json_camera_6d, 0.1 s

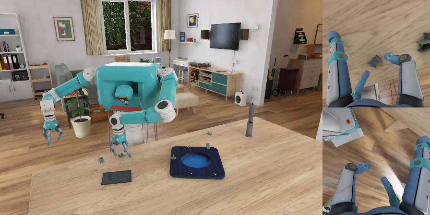R -662 192 1360, 2 95 32, -99 7 -15, 37, tips 0 -25 123, 96 0 109, 0 26 123, -94 0 111. L -245 267 1323, 2 94 33, -67 26 -69, 51, tips 0 33 123, 92 0 112, 0 -32 123, -96 0 109. Base. Camera 703, -2 -95 -32
{"right": {"position": [-0.662, 0.192, 1.360], "rotation": [0.161, 0.315, -0.935, -0.987, 0.069, -0.146], "gripper": 0.037, "thumb": [0.000, -0.025, 0.123], "index": [0.096, 0.000, 0.109], "middle": [0.000, 0.026, 0.123], "ring": [-0.094, 0.000, 0.111]}, "left": {"position": [-0.245, 0.267, 1.323], "rotation": [0.738, 0.204, -0.644, -0.675, 0.257, -0.692], "gripper": 0.051, "thumb": [0.000, 0.033, 0.123], "index": [0.092, 0.000, 0.112], "middle": [0.000, -0.032, 0.123], "ring": [-0.096, 0.000, 0.109]}, "base": [0.000, 0.000, 0.000]}

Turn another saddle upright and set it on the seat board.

{"right": {"position": [-0.662, 0.192, 1.360], "rotation": [0.161, 0.315, -0.935, -0.987, 0.069, -0.146], "gripper": 0.038, "thumb": [0.000, -0.025, 0.123], "index": [0.096, 0.000, 0.109], "middle": [0.000, 0.025, 0.123], "ring": [-0.096, 0.000, 0.108]}, "left": {"position": [-0.245, 0.276, 1.326], "rotation": [0.734, 0.204, -0.648, -0.679, 0.249, -0.690], "gripper": 0.052, "thumb": [0.000, 0.033, 0.123], "index": [0.096, 0.000, 0.109], "middle": [0.000, -0.033, 0.123], "ring": [-0.096, 0.000, 0.108]}, "base": [0.000, 0.000, 0.000]}
